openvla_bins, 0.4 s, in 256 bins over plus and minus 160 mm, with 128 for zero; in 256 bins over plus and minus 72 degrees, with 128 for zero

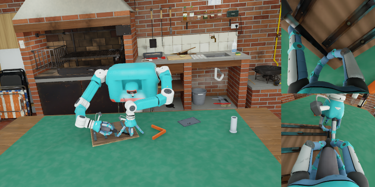R -204 252 1487, 95 29 13, -15 77 -62, 22, tips 0 -17 123, 16 0 123, 0 19 122, -19 0 123. L -70 291 1504, -2 95 31, -27 -31 91, 0, tips 0 5 111, 88 0 115, 0 -6 111, -89 0 115. Base. Camera 1543, -7 -94 -33

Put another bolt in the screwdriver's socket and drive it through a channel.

115 126 127 126 127 128 15 128 128 128 128 128 128 128 128 128 128 128 129 128 128 128 128 128 128 0 128 128 128 128 128 128 128 129 127 128 128 128 128 128 128
